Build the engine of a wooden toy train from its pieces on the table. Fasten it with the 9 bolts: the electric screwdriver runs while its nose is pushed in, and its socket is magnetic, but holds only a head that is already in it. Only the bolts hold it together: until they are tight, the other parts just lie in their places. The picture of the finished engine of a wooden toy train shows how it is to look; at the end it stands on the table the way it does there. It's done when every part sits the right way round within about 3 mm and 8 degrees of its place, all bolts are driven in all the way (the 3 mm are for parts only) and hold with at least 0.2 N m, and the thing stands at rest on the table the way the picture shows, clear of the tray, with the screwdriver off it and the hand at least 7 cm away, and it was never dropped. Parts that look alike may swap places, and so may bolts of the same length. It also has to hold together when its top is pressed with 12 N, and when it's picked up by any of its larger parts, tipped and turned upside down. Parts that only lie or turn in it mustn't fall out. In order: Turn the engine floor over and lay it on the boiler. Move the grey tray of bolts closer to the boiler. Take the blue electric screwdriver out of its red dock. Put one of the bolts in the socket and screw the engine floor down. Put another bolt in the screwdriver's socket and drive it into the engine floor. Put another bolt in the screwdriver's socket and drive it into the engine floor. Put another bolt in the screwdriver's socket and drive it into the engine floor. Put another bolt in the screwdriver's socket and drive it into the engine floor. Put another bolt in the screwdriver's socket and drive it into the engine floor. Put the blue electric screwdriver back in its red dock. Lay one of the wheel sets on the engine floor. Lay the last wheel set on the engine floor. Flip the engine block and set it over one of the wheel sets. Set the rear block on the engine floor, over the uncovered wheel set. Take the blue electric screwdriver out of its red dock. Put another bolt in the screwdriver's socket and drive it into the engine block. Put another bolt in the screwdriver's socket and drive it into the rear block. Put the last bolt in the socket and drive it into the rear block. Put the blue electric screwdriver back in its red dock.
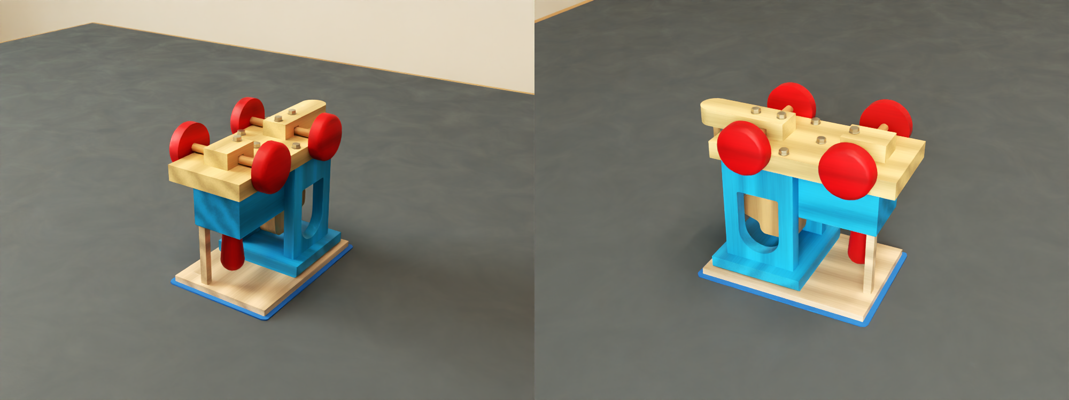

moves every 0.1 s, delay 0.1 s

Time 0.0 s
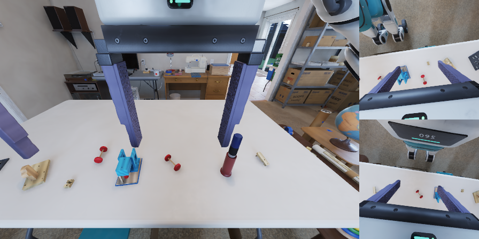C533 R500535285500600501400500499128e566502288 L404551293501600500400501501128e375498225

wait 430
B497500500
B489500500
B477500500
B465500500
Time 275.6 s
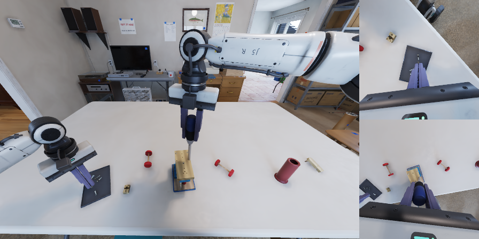C533 R508570328499600500594500465030e574509291 L415614314505600501440504420002e372565254

L531460510500490485500e501486512
L533462509499489484500
L535466509498489483500e504494511
L541476510497490483500
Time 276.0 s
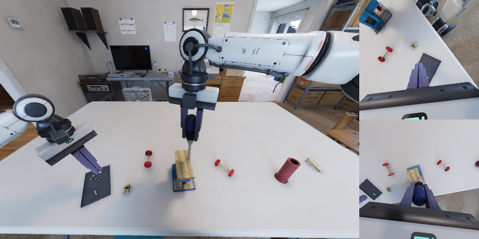C533 R508570328499600500594500465030e574508291 L429597317526597502455514412002e373561259

L546486512497490484500
L550493513497489484500
L551497514497489483500
L552498513496490483500
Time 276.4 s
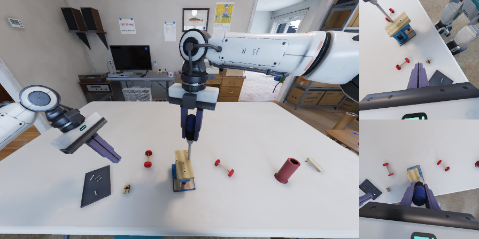C533 R508570328499600500594500465030e574509291 L449591322548588504474518405002e379566265

L551497513495491483500
L551498514494491483500e520523511
L551498514494491483500
L551498513494492484500
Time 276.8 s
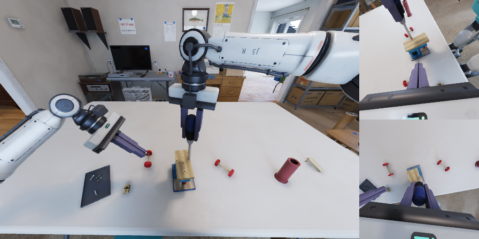C533 R508569328499600500594500465030e574508291 L472589328568573505492514401002e388574271

L550498514494492484500
R500507500 L547499513494493485500
L543501511494494486500
L537506509496496490500
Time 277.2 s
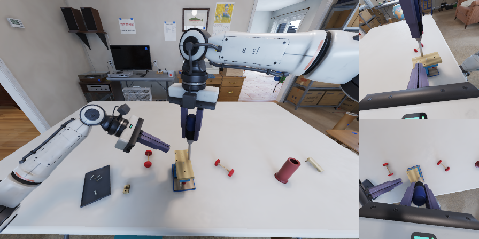C533 R508569328499600500594500465030e574508290 L496588333584554506506503400002e398583274

L529512507498498495500
L521514504499499498500
L514514502
L507512501
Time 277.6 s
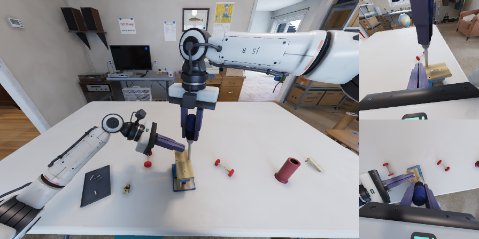C533 R508569328499600500594500465030e574508290 L506593335586550507508500400002e404587275

L502509501
L500507500
L500505500
L500503500
